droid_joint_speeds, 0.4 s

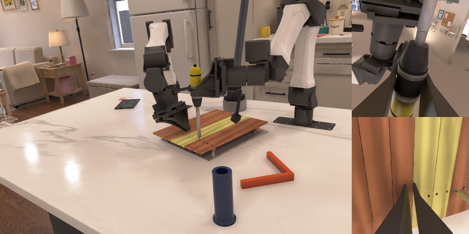R joints 35 36 76 54 71 38, 378 21 55, 0 39 -92, 1 92 39, 8. L joints 10 -4 141 -48 36 0, 417 94 190, 43 -90 1, 90 43 1, 32. Camera 1110 585 411, -73 -60 -32, -61 79 -10

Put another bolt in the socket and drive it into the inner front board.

[0.00, 0.00, 0.00, 0.00, 0.00, 0.00, 0.89, 0.00, 0.00, 0.01, 0.00, 0.02, -0.02, 0.65]
